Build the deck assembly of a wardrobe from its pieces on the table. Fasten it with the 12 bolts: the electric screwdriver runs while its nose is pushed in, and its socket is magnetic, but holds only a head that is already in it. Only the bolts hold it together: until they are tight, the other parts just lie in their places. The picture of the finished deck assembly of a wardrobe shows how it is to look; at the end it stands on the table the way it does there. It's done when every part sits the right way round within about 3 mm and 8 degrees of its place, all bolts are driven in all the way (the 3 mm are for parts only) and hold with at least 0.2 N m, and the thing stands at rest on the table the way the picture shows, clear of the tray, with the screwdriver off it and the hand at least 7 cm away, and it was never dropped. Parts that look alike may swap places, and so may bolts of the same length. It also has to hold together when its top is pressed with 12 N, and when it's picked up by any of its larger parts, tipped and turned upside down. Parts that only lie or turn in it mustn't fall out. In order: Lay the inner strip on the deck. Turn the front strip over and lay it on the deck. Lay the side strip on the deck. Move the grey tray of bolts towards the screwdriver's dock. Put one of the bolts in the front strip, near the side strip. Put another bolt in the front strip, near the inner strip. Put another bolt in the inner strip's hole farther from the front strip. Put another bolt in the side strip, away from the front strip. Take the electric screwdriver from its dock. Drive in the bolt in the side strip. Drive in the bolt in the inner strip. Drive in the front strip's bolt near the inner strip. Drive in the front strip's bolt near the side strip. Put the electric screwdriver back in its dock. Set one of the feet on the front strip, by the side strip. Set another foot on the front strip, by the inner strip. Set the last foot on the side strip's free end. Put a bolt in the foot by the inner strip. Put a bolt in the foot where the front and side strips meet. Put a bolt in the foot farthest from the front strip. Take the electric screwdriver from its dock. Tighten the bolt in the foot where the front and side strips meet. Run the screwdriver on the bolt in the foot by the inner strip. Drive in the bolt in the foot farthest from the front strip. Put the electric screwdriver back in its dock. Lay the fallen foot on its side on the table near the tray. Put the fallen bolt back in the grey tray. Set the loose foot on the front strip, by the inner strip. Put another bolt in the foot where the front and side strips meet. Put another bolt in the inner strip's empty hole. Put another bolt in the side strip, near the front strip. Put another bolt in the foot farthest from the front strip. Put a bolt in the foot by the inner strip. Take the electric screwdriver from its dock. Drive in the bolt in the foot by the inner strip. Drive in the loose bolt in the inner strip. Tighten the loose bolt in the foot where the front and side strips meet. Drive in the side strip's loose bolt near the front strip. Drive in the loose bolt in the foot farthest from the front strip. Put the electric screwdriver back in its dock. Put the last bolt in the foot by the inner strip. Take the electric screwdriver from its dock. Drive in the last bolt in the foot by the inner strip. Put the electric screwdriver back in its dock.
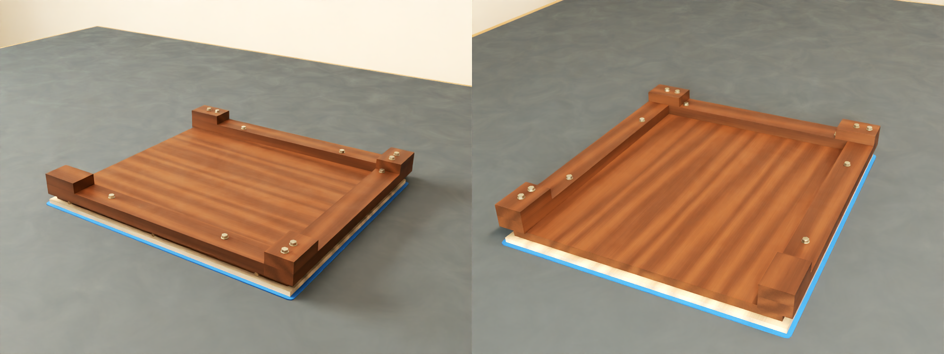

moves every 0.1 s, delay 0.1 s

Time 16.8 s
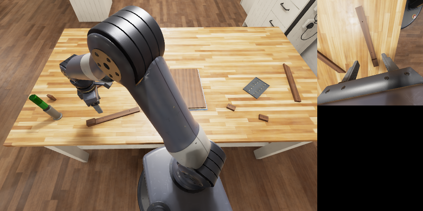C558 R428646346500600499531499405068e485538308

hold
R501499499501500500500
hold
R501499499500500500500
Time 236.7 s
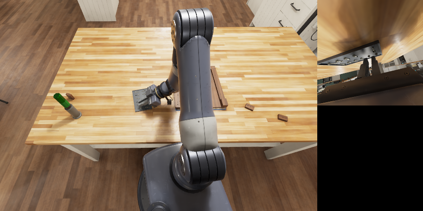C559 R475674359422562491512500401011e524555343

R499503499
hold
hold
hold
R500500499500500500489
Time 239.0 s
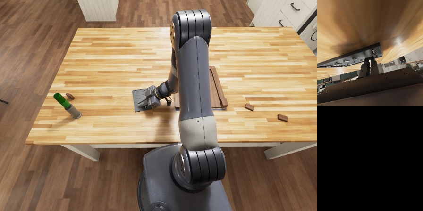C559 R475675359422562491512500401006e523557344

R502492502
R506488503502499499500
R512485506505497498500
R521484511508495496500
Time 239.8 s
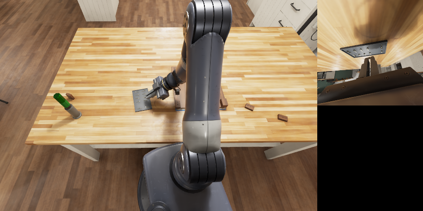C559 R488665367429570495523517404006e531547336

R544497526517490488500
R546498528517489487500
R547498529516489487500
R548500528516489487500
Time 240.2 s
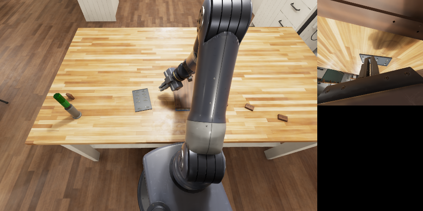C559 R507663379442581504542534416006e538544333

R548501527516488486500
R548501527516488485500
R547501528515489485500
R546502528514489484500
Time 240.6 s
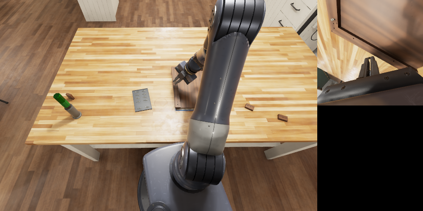C559 R528664392458589515563541434006e544544332

R546502528514489483500
R545500527513489483500
R546497528513489483500
R546496529512489482500
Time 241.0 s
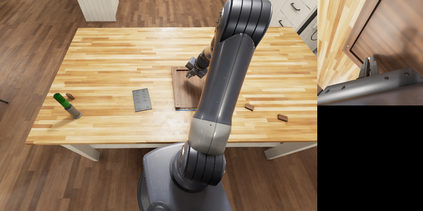C559 R548664404476593529582535455006e549546333

R546497529511489481500
R544497528511490481500
R542497527510490481500
R537499523508492484500
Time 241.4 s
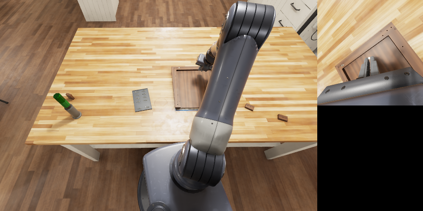C559 R571663418498590544596513477006e554550336

R530501517506494487500
R520505511504495491500
R512506506503497495500
R505506502
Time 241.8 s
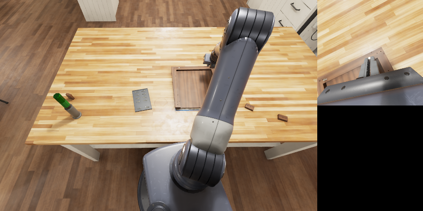C559 R582664425508586551599499486006e557554338

R500504499500500499500
R499502499
hold
hold
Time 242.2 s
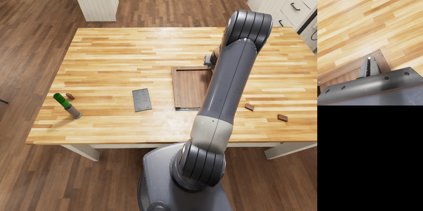C559 R583666426510585552599497487006e558555340

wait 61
R500501499
R500502499
R500503499
R500502499
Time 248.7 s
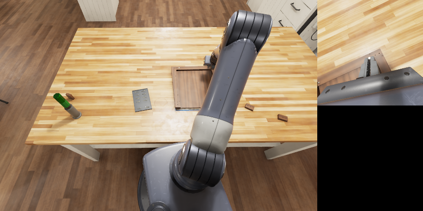C559 R583667426510585552599497487006e558556340

R500501499
R501500498
R501501499
hold
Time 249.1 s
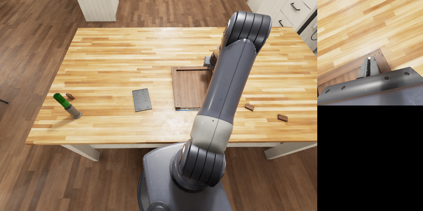C559 R583668425510585552599497487006e558556340

R500501500
hold
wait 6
R500500499
R500498499
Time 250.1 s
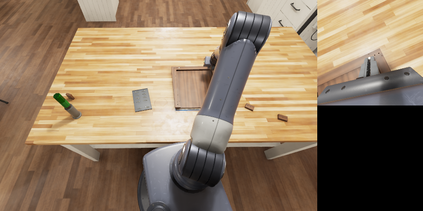C559 R584668426510585552599497486006e558556340

hold
R499498499
hold
R499499499
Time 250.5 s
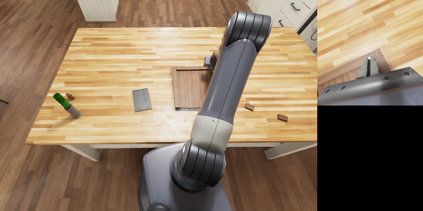C559 R583667425510585552599497487006e558556340

R500501499
R500501499
R500501499
R500501499
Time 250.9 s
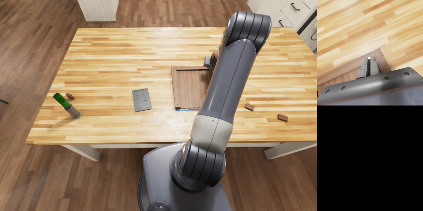C559 R583668425510585552599497487006e558556340

hold
hold
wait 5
R500500499
R500501499
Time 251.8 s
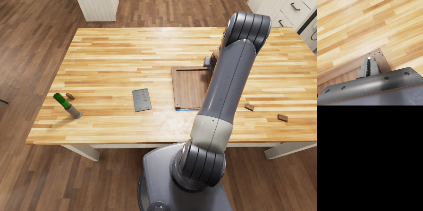C559 R583668425510585552599497487006e558557340

R501502499
hold
hold
R501500500
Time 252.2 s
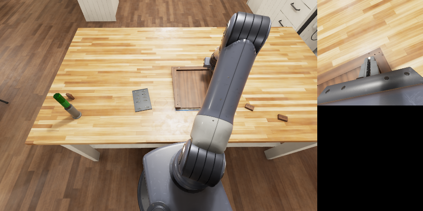C559 R583669425509585552599497487006e558557341

hold
R501500499501500500514
R501500499501500500505
hold
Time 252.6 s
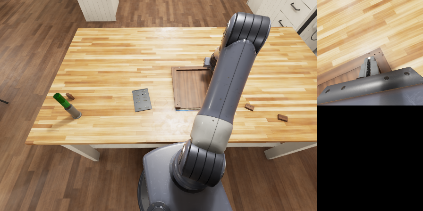C559 R584669425509585552599497487009e559557341

hold
hold
R499499499
hold
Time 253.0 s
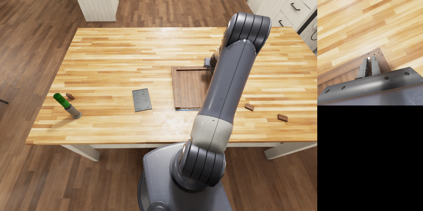C559 R584669425509585552599497487011e559557341

hold
hold
hold
hold
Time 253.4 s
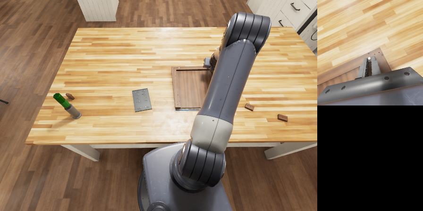C559 R584669425509585552599497487011e558557341

hold
hold
hold
hold
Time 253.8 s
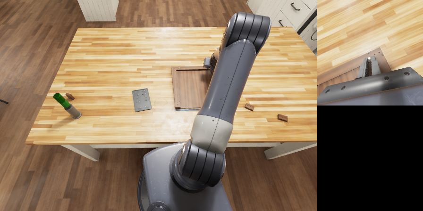C559 R584669425509585552599497487011e558557341

hold
hold
hold
hold
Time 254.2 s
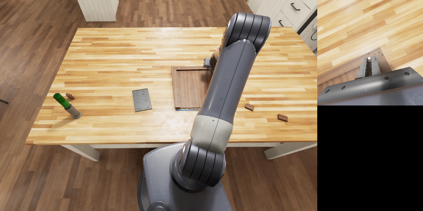C559 R584669425509585552599497487011e558557341

hold
hold
hold
hold
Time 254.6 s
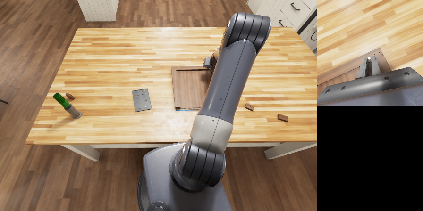C559 R584669425509585552599497487011e558557341

hold
hold
hold
hold
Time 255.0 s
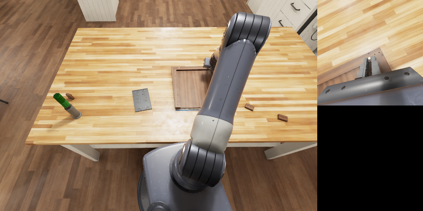C559 R584669425509585552599497487011e558557341

hold
hold
hold
hold
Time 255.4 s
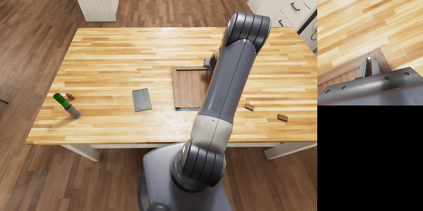C559 R584669425509585552599497487011e558557341

hold
hold
hold
hold
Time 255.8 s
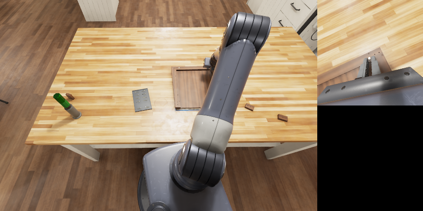C559 R584669425509585552599497487011e558557341

hold
hold
hold
hold
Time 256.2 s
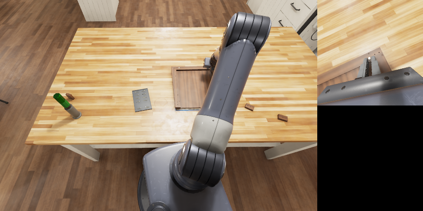C559 R584669425509585552599497487011e558557341

hold
hold
hold
hold
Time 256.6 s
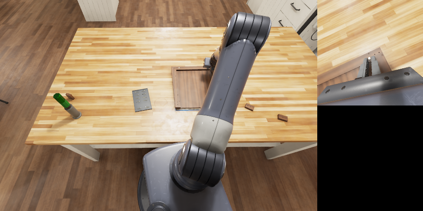C559 R584669425509585552599497487011e558557341

hold
hold
hold
hold
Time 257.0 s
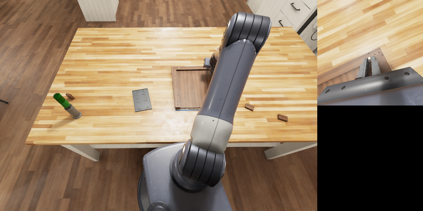C559 R584669425509585552599497487011e558557341

hold
hold
hold
hold
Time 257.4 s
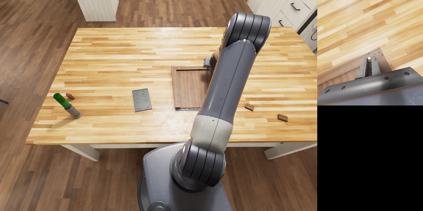C559 R584669425509585552599497487011e558557341

hold
hold
hold
hold
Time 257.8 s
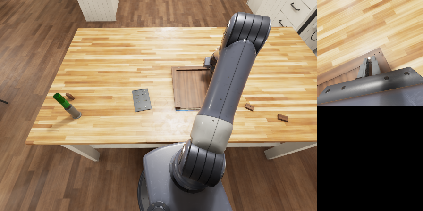C559 R584669425509585552599497487011e558557341

hold
hold
R500498500
R500495499
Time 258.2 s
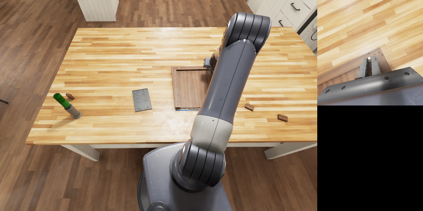C559 R584669425509585552599497487011e558557341

R498492498499501501500
R493490495498502503500
R486490490497504507500
R478491485495508511500
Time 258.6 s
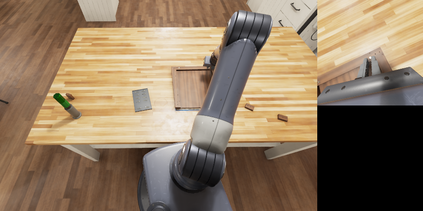C559 R582667425508586551599499485011e557555339

R469492480492511516500
R461495473490513520500
R456497469488515522500
R452499468487515522500
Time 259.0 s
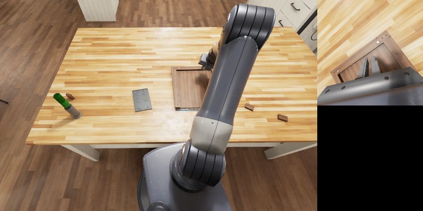C559 R570664416495591541593518469011e554550336

R451500468486515521500
R451498468485516521500
R453497470485516521500
R452497470484515520500
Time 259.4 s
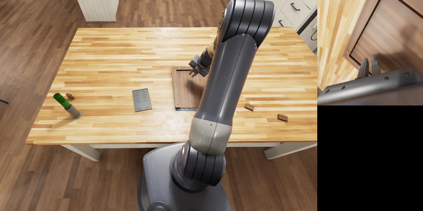C559 R546663401471593523571537440011e549545332

R451498469483515520500
R452500469483516519500
R454502469482515518500
R454502469481515517500
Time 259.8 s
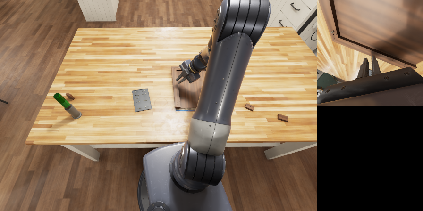C559 R525663388449586510543535417011e545544333

R455504470482515517500
R457508471482514516500
R461511474482513515500
R466510477484511513500
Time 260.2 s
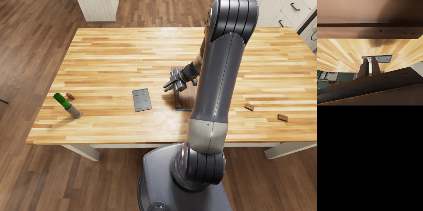C559 R508665376433574502519519404011e542547336

R472508480487509510500
R481506485492506507500
R490504491495503504500
R496501496498501502500
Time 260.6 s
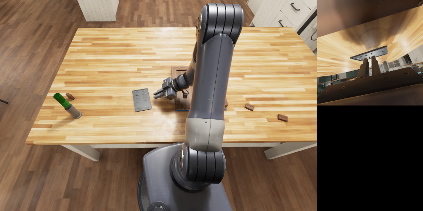C559 R495669368422563498504501400011e539552341

hold
hold
hold
hold
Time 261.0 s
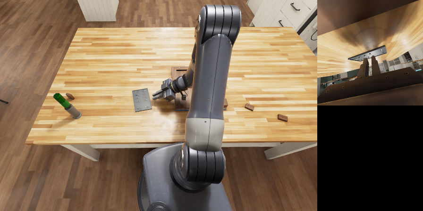C559 R495669367421562498503500400011e539553341

hold
R500500499
hold
hold
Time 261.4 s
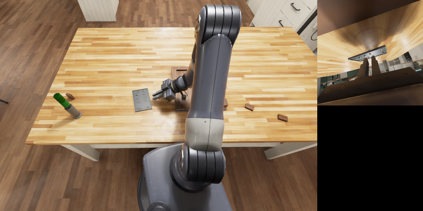C559 R495669367421562498503500400011e539553341

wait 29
R498500500
R494501499500499500500
R486503499500497500500
R479505499500496501500
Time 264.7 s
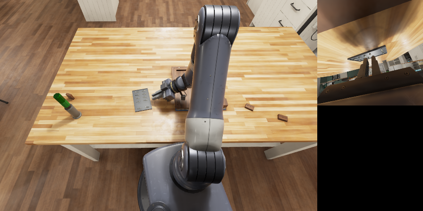C559 R493669367421562497504500400011e538553342

R478507500500497501500
R483507500500497500500
R489507499
R495507499
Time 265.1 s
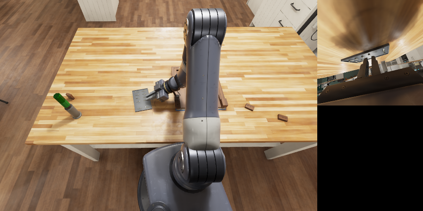C559 R484673367422562492510500400011e531557345

R499505499
R500504499
R500503499
hold
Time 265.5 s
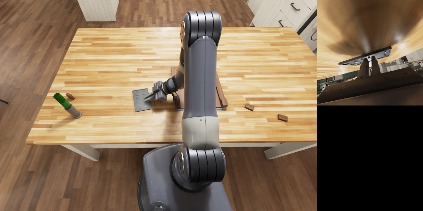C559 R483675367421561492510500400011e530558346

hold
R500500500500500500489
hold
hold
hold
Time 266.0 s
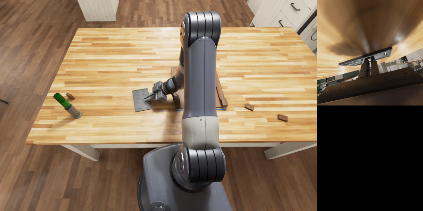C559 R483675367421561492509500400006e530559346

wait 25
R500497498
R502494498
R507488499498500498500
R515484500496499496500
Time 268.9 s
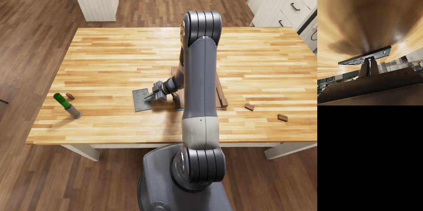C559 R484673367422562492510499400006e531556344

R525482501494498494500
R536483501491499491500
R545487500489499488500
R550491500488499485500
